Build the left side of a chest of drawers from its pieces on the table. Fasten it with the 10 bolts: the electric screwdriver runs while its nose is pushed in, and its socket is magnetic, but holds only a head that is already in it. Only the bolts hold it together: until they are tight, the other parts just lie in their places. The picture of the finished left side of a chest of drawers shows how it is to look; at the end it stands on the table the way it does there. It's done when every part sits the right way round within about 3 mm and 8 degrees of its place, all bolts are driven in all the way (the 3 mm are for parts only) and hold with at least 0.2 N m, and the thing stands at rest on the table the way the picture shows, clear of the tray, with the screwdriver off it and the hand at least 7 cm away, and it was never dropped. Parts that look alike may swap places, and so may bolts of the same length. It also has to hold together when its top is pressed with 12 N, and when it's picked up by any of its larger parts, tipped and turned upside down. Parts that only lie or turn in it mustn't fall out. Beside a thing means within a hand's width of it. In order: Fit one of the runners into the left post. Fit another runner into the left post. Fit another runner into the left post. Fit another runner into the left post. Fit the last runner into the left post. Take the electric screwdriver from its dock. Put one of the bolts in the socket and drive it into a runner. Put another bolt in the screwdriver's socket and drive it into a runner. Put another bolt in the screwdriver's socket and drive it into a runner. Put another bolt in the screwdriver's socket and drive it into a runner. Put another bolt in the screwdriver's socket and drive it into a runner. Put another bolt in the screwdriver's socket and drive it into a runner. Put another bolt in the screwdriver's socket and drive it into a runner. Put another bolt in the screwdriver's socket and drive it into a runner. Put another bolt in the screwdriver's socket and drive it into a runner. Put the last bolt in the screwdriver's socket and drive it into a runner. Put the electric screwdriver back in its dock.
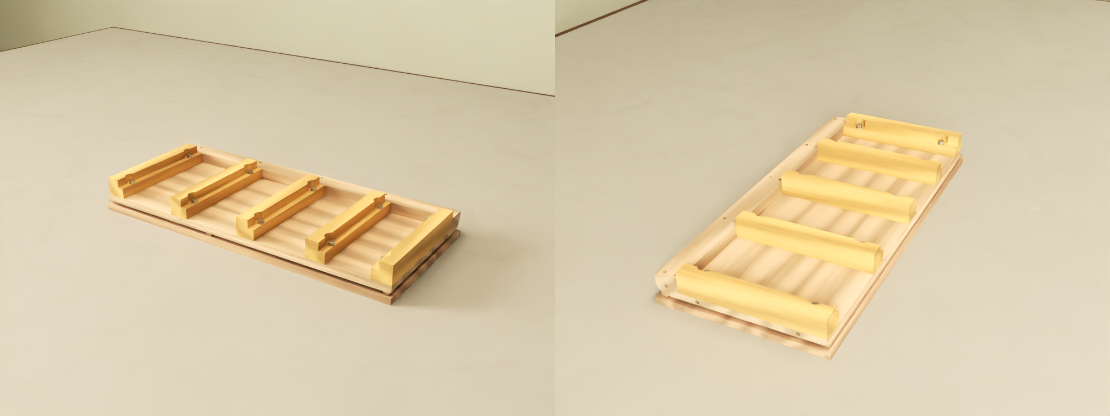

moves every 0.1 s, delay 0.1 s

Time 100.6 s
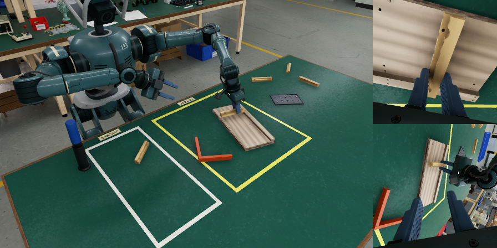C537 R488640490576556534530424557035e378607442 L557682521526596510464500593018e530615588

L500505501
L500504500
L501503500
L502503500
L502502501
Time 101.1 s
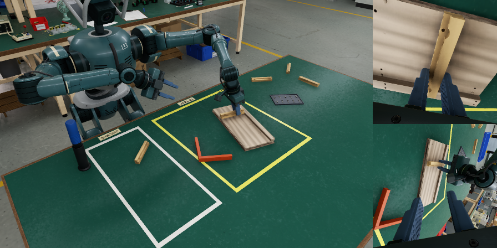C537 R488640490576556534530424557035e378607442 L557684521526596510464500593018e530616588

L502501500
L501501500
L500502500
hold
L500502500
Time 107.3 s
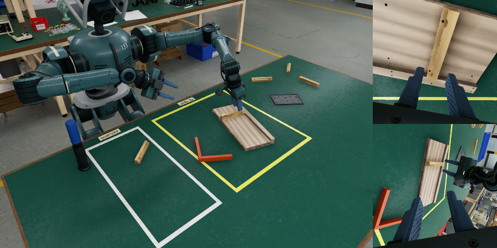C537 R488640490576556534530424557035e378607442 L558676522526596510464500593033e530613589

L500495499
hold
hold
hold
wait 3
B500502501
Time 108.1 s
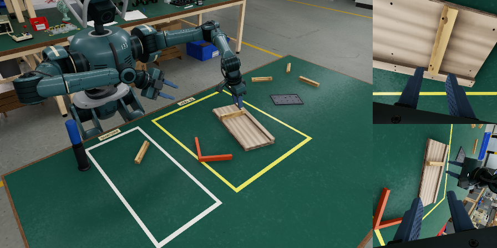C537 R488640490576556534530424557035e378606442 L558673521526596510464500593033e530611589

B500506501
B501509502
B501512503
B501515504
L500500501 B502519504
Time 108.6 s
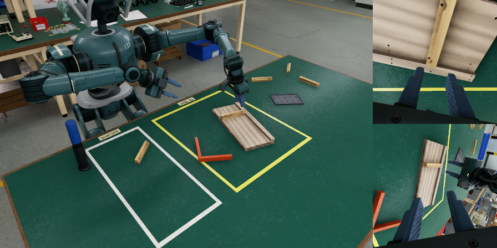C537 R494640494575556535530424557035e384606445 L563673526526596510463500593033e534611593

B502522505
B502524506
B502526507
B502528507
B502531507
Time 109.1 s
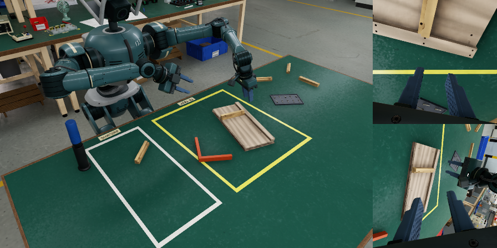C537 R505640503574556537528424558035e395606450 L573673536525596511461500592033e542611602

B503532508
B503534508
B503535508
B503537509
B503538510
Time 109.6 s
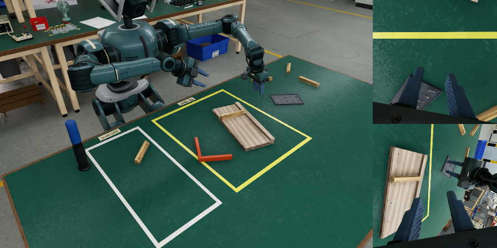C537 R522640517573556539527424559035e413606460 L590673552525596511458500591033e556611616

B503538509
B503538509
B503538509
B503538510
B503538509
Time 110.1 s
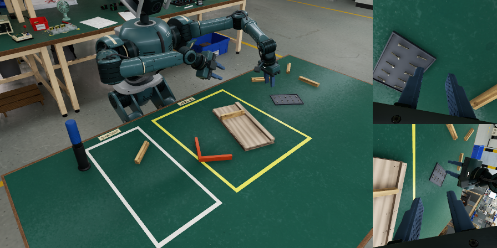C537 R543640535572556542524424560035e439606475 L609673573524596512454500589033e574611637

B503537509
B502536509
B502534508
B503532508
B503531508
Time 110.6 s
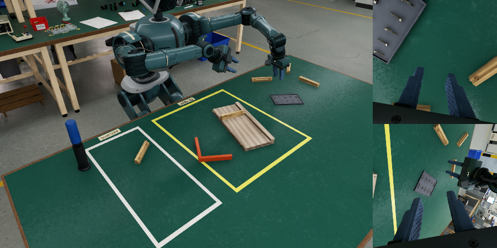C537 R559640550570556544522424561035e454606486 L623673590524596513452500588033e585611651

B502529507
B502526506
B502523505
B502521505
B501519505
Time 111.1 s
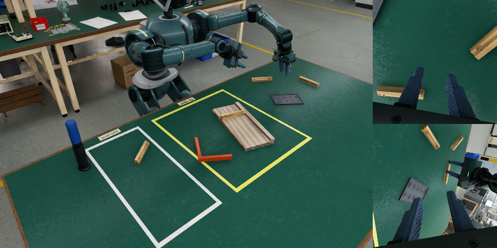C537 R572640563569556546521424561035e471606497 L636673604524596514450500586033e597611667

B501515504
B501512503
B501509502
B501506501
hold
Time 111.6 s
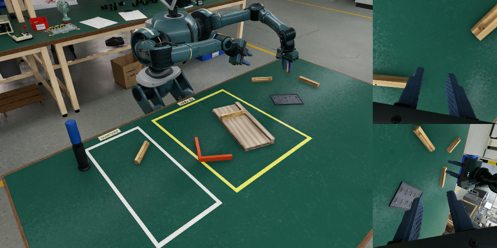C537 R577640568569556547520424562035e476606501 L640673610524596514449500586033e601611672

hold
hold
hold
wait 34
R500500500500500500506
R496501497502502503500
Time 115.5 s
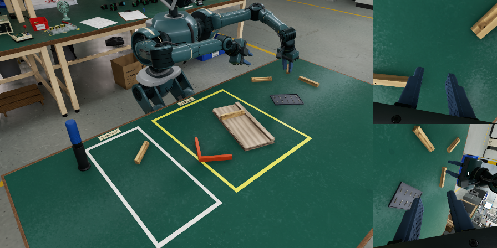C537 R577640568569556547520424561036e477606502 L640673610524596514449500586033e601611672

R491502493504506506500
R483504485508512511500
R475507477513517517500
R467509471516522521500
R462510468517527523500e462492494
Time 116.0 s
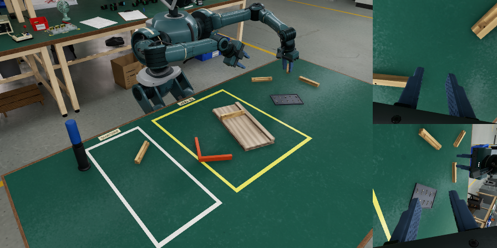C537 R568643560566563542548422542041e465605499 L641673610524596514449500586033e601611672

R461510466517529524500
R461510465517530523500
R461511466517531522500e462497500
R461511466516533522500
R462512467514534521500
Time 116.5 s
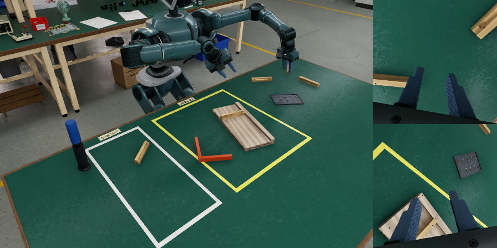C537 R546648542556577530583448479041e444603498 L640673610524596514449500586033e602611672

R463513466513534519500
R463512465512535518500
R462510465511536517500
R462510465510537516500e470505507
R461510465509538516500
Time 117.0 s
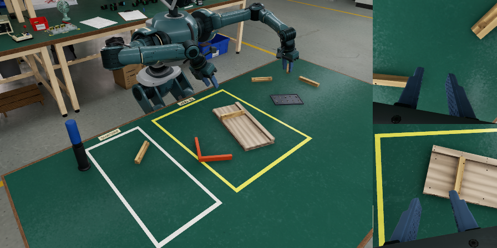C537 R524654524544588516558486420041e425607501 L641673610524596514449500586033e601611672

R460511465508539515500
R460513466506539513500
R460513466505539511500
R461513466504540510500
R460513465503541510500
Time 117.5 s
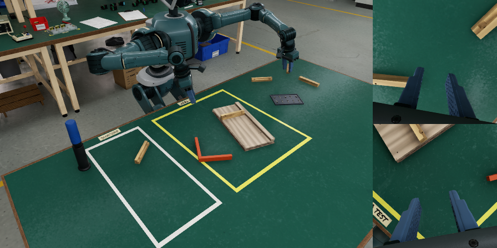C537 R505660508530595504496506400041e413614505 L641673610524596514449500586033e602611672

R459513465502541509500
R458513464501541507500
R458514463499542506500
R459515464498542506500
R460515464497542504500e488516510
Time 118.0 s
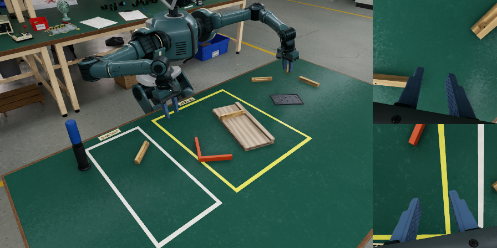C537 R482667489514599491425505433041e402624511 L640673610524596514449500586033e602611672

R461515465495541503500
R462514467494540502500
R465515470494536501500e492510509
R471518475494529500500
R481519482496519500500
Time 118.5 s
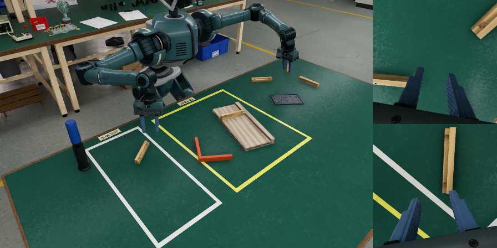C537 R461676471498598479400499503041e395631517 L640673610524596514449500586033e601612672

R489518490498510501500
R495513495
R499508498499501500500
R501504500
hold
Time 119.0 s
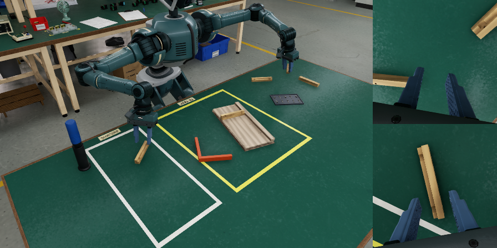C537 R456684466493597475403499523041e394632519 L641673610524596514449500586033e601612672

hold
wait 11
R500501500
R500504500
R501508500
R501513500
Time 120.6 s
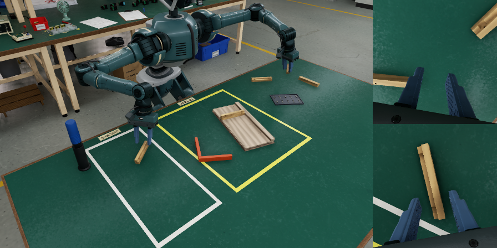C537 R456685466493597475403499523041e394632519 L640673610524596514449500586033e601612672

R501515501500499500500e500494499
R501512501
R501508501
R500504500
hold
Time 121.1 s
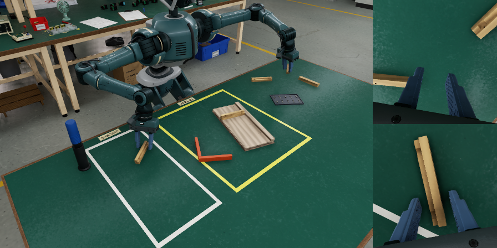C537 R456692466493597475402499522041e395630518 L641673610524596514449500586033e601612672

hold
R500500500500500500460
R500500500500500500460
R500500500500500500462
hold
